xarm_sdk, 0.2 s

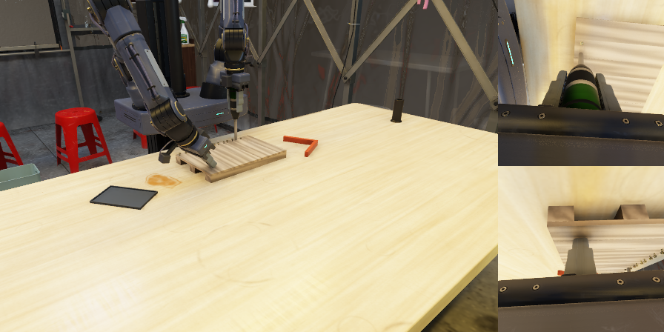R 447 -156 43, -7 61 -79, -99 -12 0, 0. L 291 48 150, -1 0 -100, 100 2 -1, 38. Base. Camera 1322 -703 477, -72 57 -40, 62 78 0
right.set_servo_cartesian([447.0, -156.1, 43.4, -179.7, 38.2, -82.6])
right.set_gripper_position(0)
left.set_servo_cartesian([290.8, 48.4, 150.4, -179.7, -0.2, 91.4])
left.set_gripper_position(291)
base.move(0.0, 0.0, 0.0)

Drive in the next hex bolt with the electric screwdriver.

right.set_servo_cartesian([446.5, -156.7, 40.7, -179.8, 37.8, -82.7])
right.set_gripper_position(1)
left.set_servo_cartesian([290.8, 48.7, 145.2, -179.9, -0.1, 91.4])
left.set_gripper_position(214)
base.move(0.0, -0.1, 0.0)
